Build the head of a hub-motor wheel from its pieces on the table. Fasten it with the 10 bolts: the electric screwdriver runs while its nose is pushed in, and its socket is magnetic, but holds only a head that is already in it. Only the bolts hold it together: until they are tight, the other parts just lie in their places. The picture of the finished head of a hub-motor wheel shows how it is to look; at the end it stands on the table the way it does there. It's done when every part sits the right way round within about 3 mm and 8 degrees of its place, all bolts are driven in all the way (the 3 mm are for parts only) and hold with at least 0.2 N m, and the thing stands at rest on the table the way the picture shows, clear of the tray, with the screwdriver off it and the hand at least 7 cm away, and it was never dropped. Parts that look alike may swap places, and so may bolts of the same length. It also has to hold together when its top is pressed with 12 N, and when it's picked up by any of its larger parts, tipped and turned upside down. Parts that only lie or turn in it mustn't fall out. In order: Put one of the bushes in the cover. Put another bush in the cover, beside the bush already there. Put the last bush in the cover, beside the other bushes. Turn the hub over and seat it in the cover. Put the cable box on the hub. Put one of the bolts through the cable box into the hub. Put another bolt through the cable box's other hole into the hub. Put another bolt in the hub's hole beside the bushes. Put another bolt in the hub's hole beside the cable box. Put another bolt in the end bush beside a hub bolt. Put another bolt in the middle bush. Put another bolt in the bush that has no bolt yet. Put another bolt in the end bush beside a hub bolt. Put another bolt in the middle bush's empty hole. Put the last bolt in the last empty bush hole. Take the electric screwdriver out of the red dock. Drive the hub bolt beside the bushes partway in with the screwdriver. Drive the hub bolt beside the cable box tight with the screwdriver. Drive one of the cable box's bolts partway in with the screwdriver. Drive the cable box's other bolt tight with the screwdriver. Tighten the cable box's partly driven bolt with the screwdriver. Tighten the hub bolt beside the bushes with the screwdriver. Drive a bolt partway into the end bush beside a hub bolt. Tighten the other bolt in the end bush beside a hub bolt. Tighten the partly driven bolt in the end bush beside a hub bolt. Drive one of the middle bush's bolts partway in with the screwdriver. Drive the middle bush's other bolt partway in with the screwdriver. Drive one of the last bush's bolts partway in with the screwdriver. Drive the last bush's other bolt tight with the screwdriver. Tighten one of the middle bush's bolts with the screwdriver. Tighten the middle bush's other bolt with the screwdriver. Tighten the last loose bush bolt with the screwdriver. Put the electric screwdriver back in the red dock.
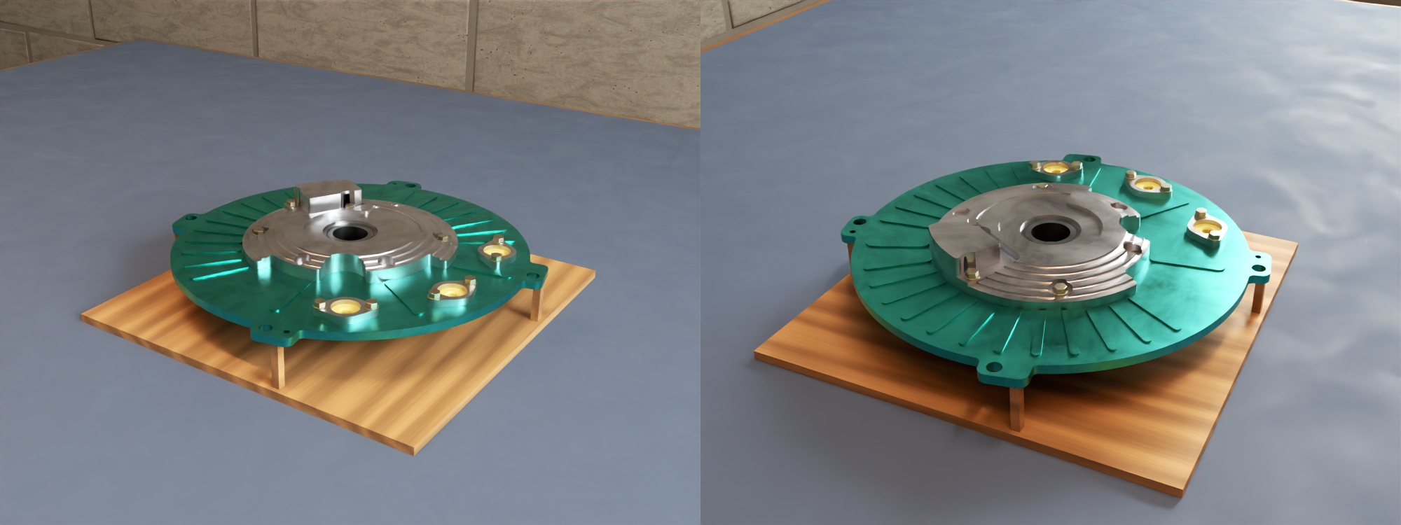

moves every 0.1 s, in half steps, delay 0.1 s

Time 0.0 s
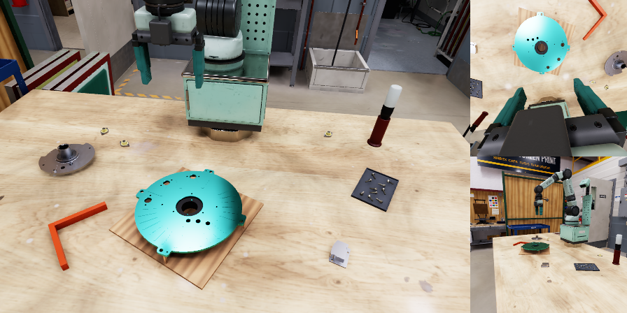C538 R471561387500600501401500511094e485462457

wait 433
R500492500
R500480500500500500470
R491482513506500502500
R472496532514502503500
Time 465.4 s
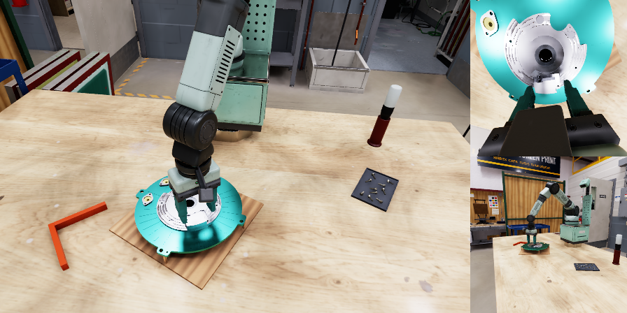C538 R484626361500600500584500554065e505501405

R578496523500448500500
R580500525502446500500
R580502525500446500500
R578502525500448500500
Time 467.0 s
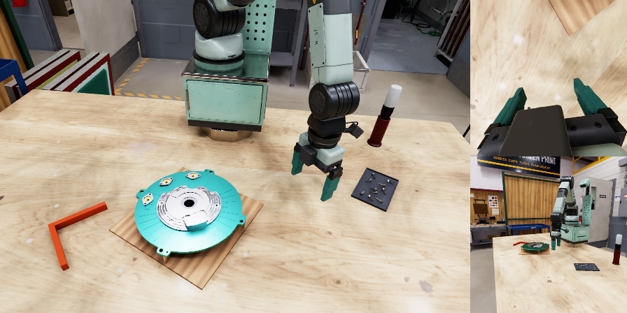C538 R552623383500600500443500582094e533495422

R578500525500448500500
R578500525500448500500
R580500525500446500500
R580500523500446500500
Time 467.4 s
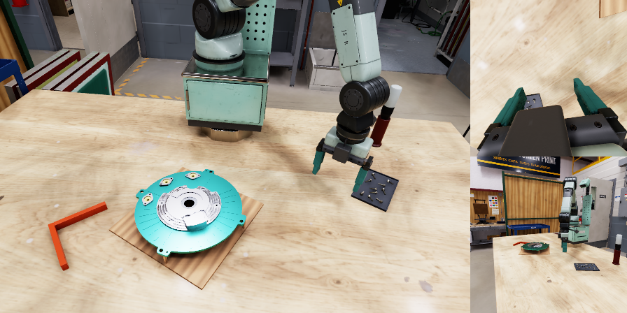C538 R569623388500600500415500553094e540498425

R578500523500448500500
R578498525500448500500
R574500526500450500500e520522501
R567502522500456498500
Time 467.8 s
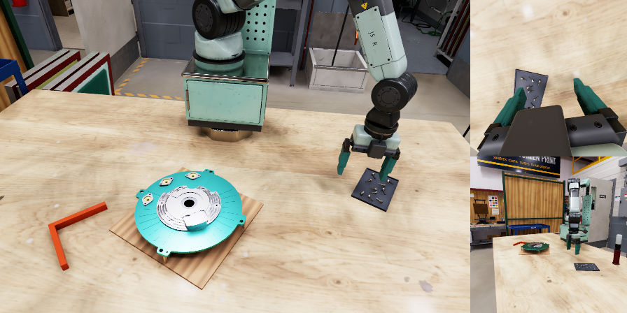C538 R586623393499600500401499515094e546502427

R561502518500460498500
R553504517500466500500
R543506513500472500500
R535510512500478500500
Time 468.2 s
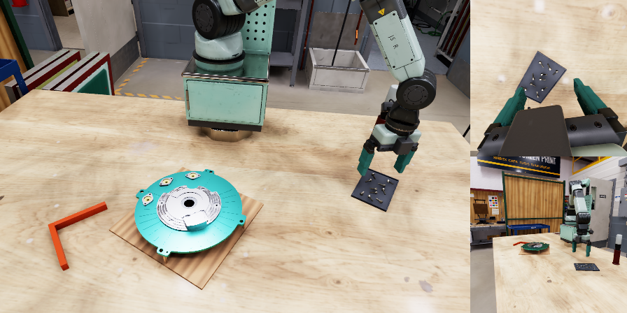C538 R600624397499600500401499484094e551507427

R522514507500486500500
R510516501
R502512500
hold
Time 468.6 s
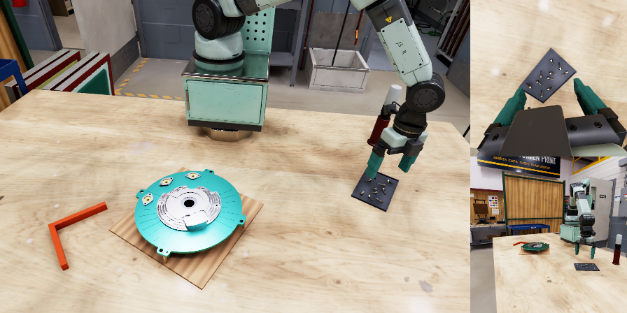C538 R605627399499600500404499473094e553511427

hold
hold
R500500498500498500500
hold
R500500500500500500500
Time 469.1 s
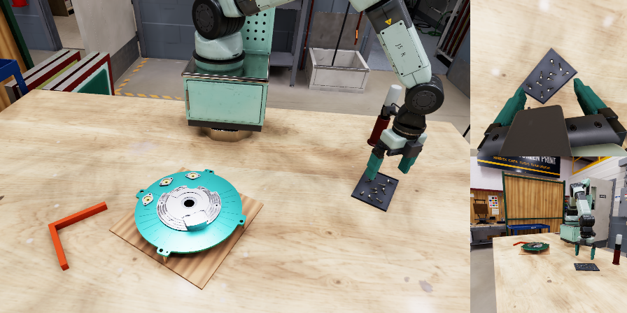C538 R605627399500600500404500473094e553512427

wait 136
R500498500
R500488500
R500476502500502500460
R498478506498516504460
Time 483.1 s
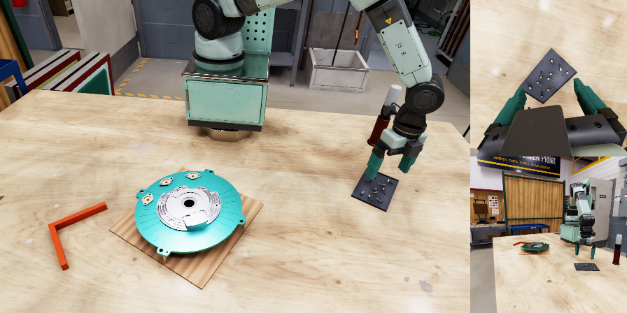C538 R605626399500600500404500473094e553511427

R495490510496534508460
R493502514497544510460
R491510517495550512470
R491514517493554512500
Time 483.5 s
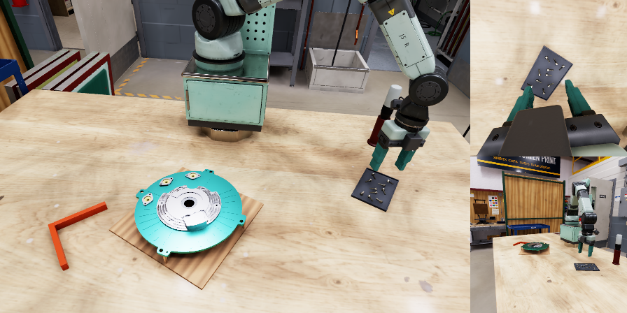C538 R604623401495600499400495494055e556509432

R495514514491552511500
R495514514489552511500
R493514514487550511500
R495514512487550511500
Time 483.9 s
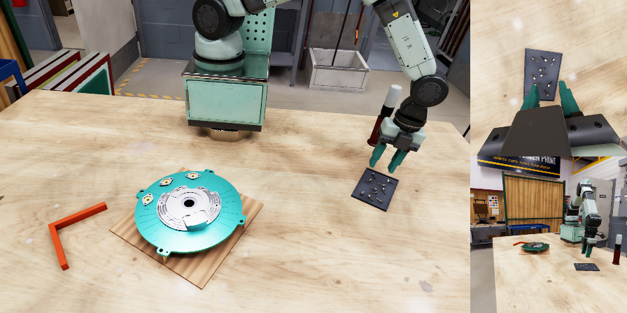C538 R603627404484599496407487535040e562512440

R497514512485552509500
R497512510483550509500
R497512510480550507500
R497512510480546505500
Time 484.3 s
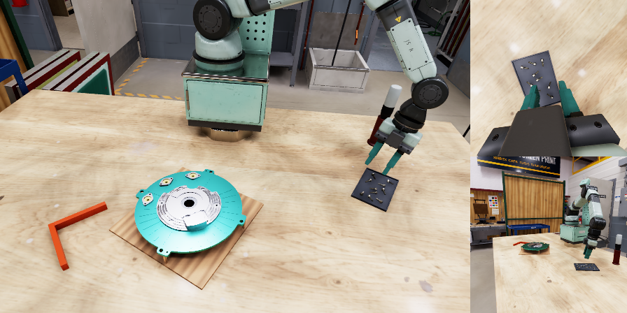C538 R602629407475596492428487568040e569517448

R501512510482542505500
R500512508484536505500
R500510504486528503500
R498516504488522503500
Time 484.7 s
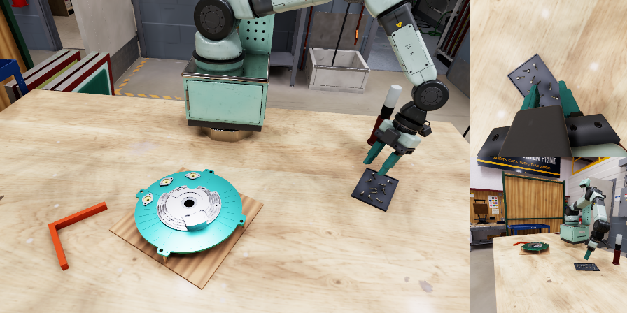C538 R601632409468594488454495589040e573522454

R498522504492514502500
R498522502496508502500
R500516500
R500510500
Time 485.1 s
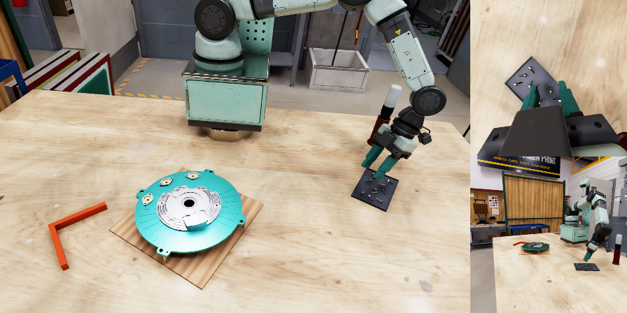C538 R601636409464592487465500594040e575527457

R500504500
hold
hold
hold
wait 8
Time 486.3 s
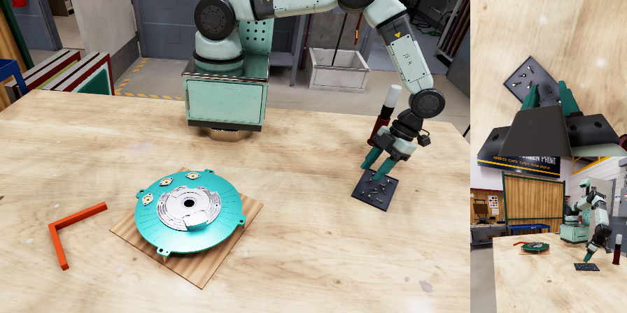C538 R601637409464592487465500594040e575528456

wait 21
R500502500500500500473
R500506502
R500510502
R500512500
R500512498
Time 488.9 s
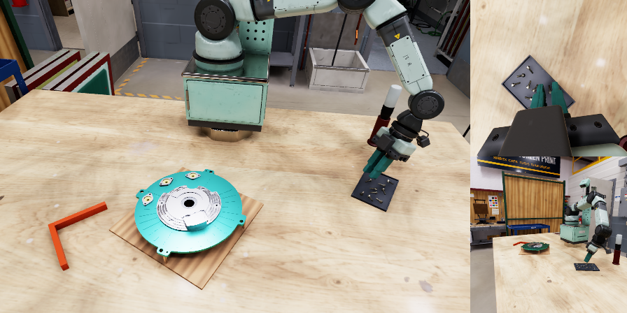C538 R601638410464592487465500594013e576529456

R500512500
R500510500
R500510500
R500510500500502500500
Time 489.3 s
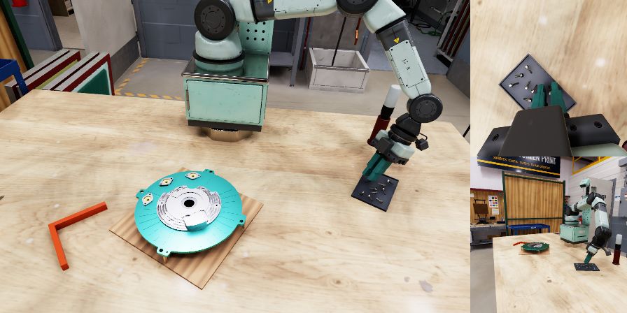C538 R601641409464592487465500594013e576531456

R500510502
R500508500
R500508500
R498506500
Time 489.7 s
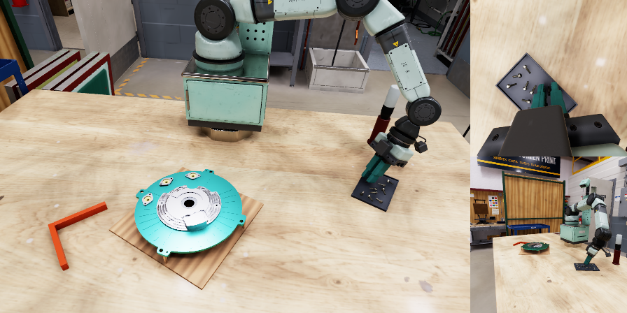C538 R601643410464592487466500594013e576533456

R500504500
R500504498
R500504498
R500504500
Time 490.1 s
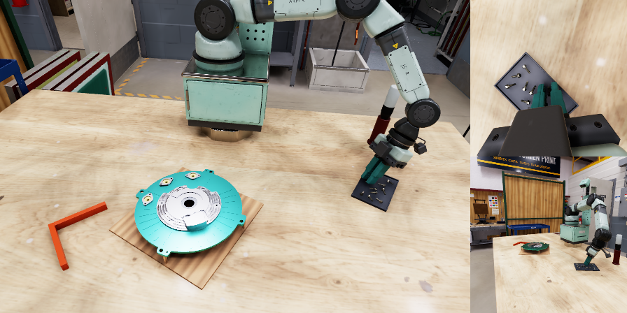C538 R601644409464592487466500594013e576534455

R500500500
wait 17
R500500500500500500487
hold
hold
hold
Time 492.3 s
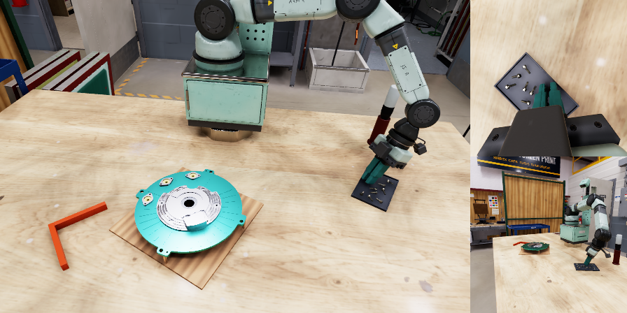C538 R601644409464592487466500594008e576534455

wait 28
R500494500
R498480500
R486468495
R459466482500504500500
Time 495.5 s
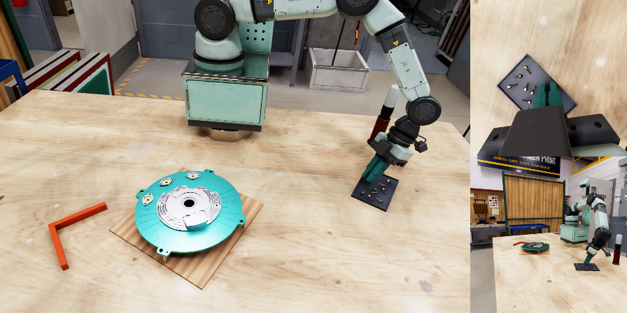C538 R600641409464592487466500594008e576532456

R432470470502508500500
R414476461502510500500
R403482458500510500500
R397486458500510500500
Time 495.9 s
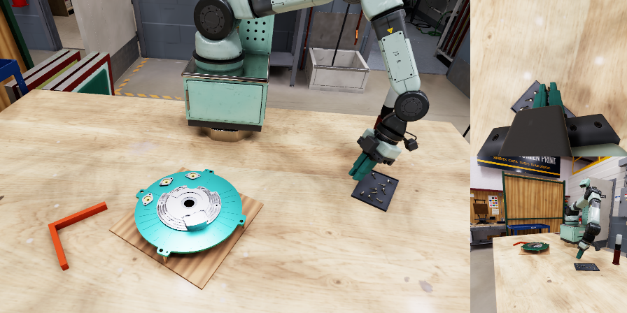C538 R585635403464593490471500596008e572521452

R399488460500510502500
R404486462500510502500
R401486460500510500500
R401486458500510500500
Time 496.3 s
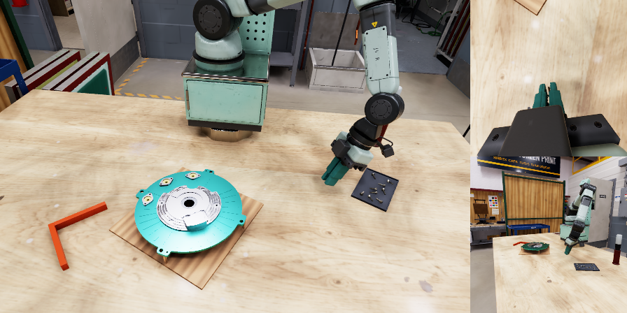C538 R563633394463593493479499598008e566514445

R401486458500510502500
R401484458500510500500
R403484458500510500500
R401484458498510500500
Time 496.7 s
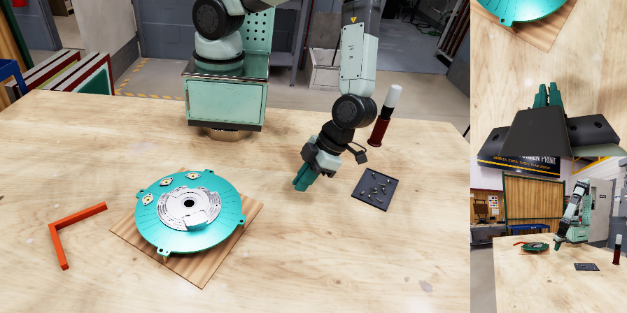C538 R541629385463593496486499599008e557508435

R399486458500510500500
R403484458500508500500
R401484458500510502500
R403486458500510502500
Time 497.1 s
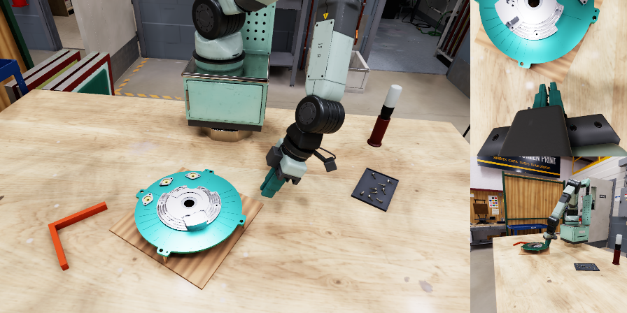C538 R520626376463593498493499600008e547505425

R401488456500510500500e437492452
R403486458498510500500
R410486461498508500500
R414488463500508500500
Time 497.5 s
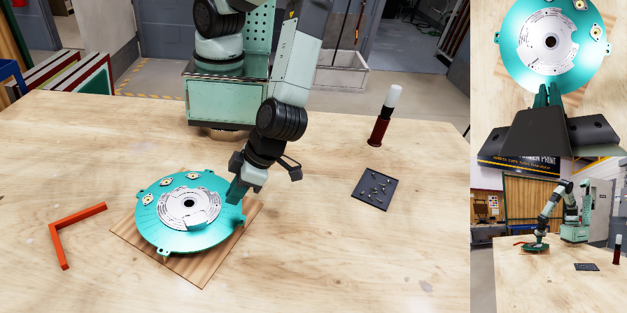C538 R498623367462593501501500600008e534503416

R424494466500508500500
R432498470500506500500
R451506477500504500500
R467516486500504500500
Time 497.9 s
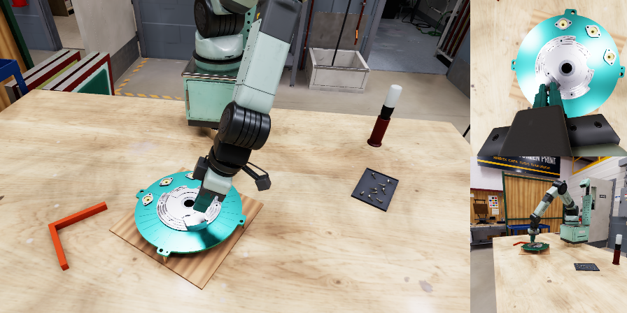C538 R482622361463593503506499600008e523504409

R483520491
R494520496
R498514498
R500506500
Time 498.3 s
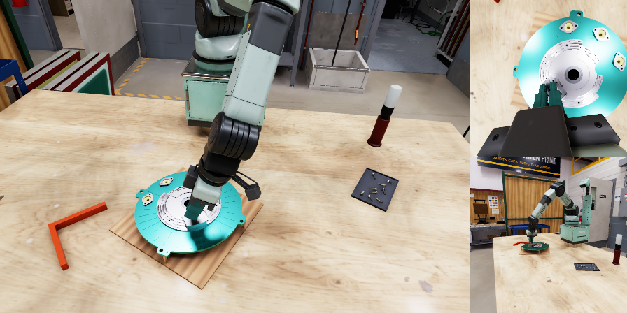C538 R479626359463593504508499600008e520508405

hold
hold
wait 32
R502504500
R502506500500500502500
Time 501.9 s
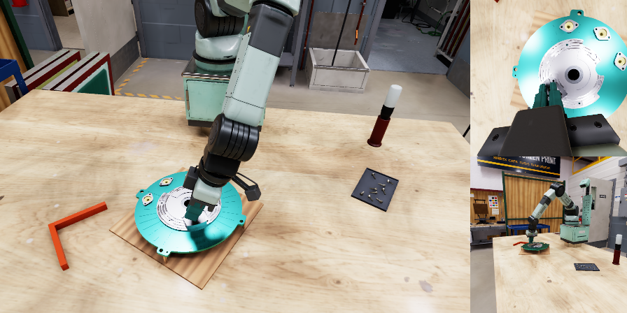C538 R479627359463593503508500600008e520508405

R502506500
R502504500
R502504500
R500506500
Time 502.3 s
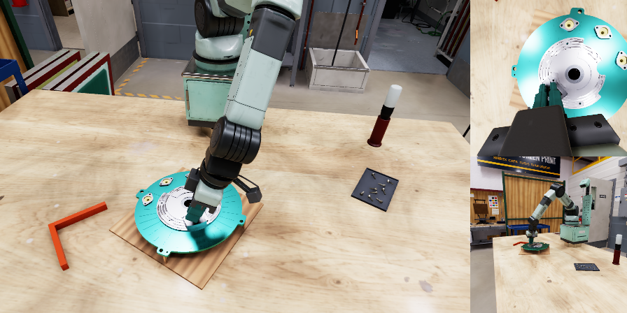C538 R480628359462592503508500600008e521510405

hold
R500504500
R500504500
R500500500
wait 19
R500500500500500500514
R500500500500500500504
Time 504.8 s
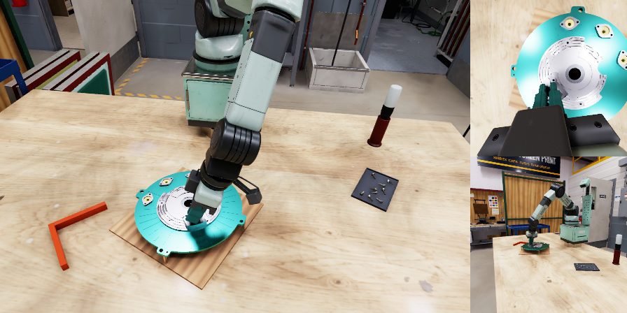C538 R480629359462592503508500600008e521510405

hold
hold
hold
R500498500500500506500
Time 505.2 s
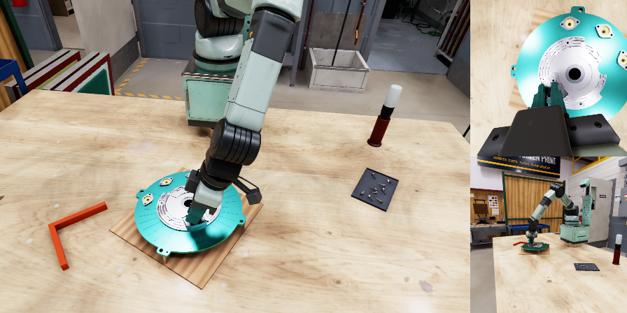C538 R480629359462592503508499600012e521510405

R500496500501500514500
R502498500501500524500
R500496500502500534500
R502496500502500540500
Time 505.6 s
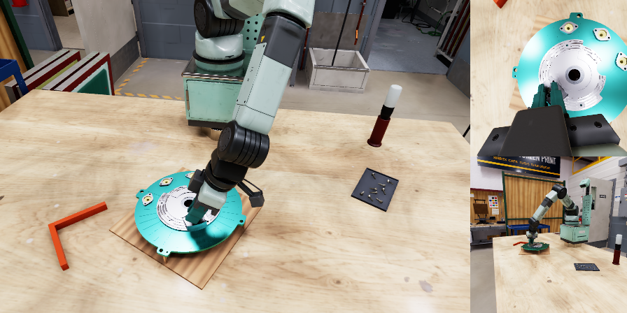C538 R480628359453588504508499600012e528514406

R502494500503500544500
R502494500503500544500
R502496500503500546500
R502498500503500544500
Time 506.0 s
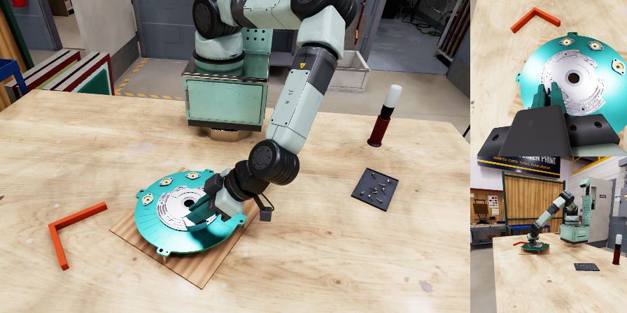C538 R480627359428569506508500600012e545530411

R502498500502500538500
R502498500502500530500
R502498500501500524500
R500498500501500514500
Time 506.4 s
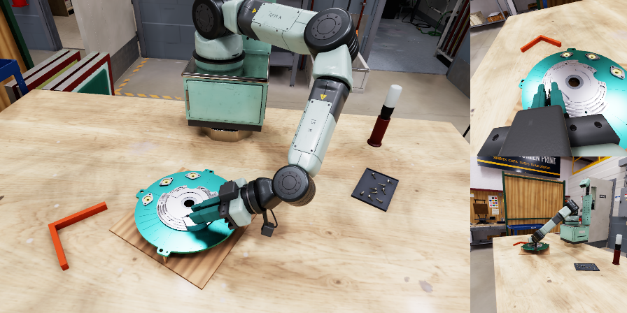C538 R480626359411546507508500600012e554547415

R500500500
hold
hold
hold
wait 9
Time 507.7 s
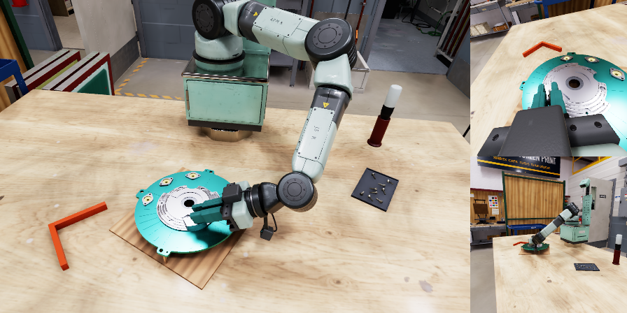C538 R480626359409540508508500600012e554551415

hold
hold
R500500500500500500488
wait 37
R500492500
R500480500
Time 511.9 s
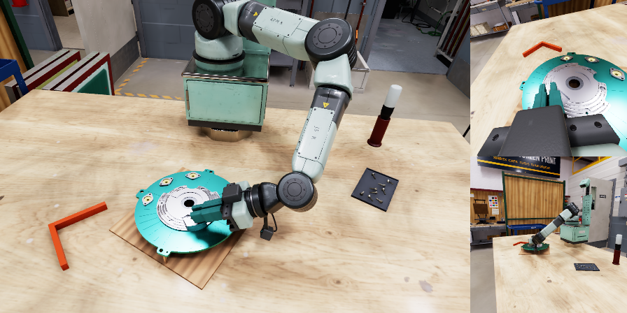C538 R480626359409540508508500600008e554551415

R502472500508494492500
R504468502519488481500
R506470504531484476500
R506476506541482478500
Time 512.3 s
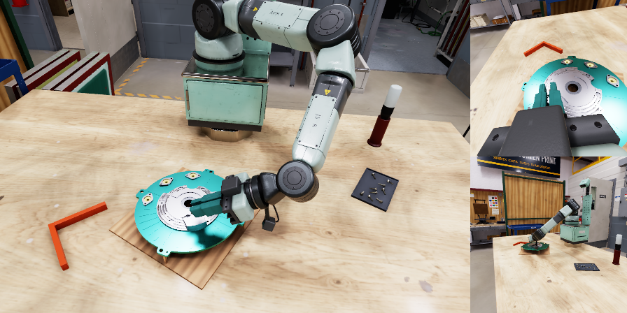C538 R481621359411546506504493600008e554542416

R504482506545480483500
R502484504545478487500
R502488502543476489500
R502492502543474489500
